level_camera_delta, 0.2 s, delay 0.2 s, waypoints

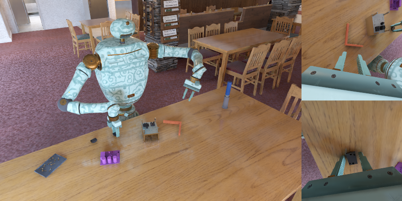R -253 915 1087, 0 100 0, 60 -1 -80, 42. L 233 727 1221, -36 91 -21, -91 -30 28, 33. Base. Camera 930, -1 52 85, 100 2 0

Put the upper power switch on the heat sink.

R500500500500500500475 L500500500500501499500 B500500500
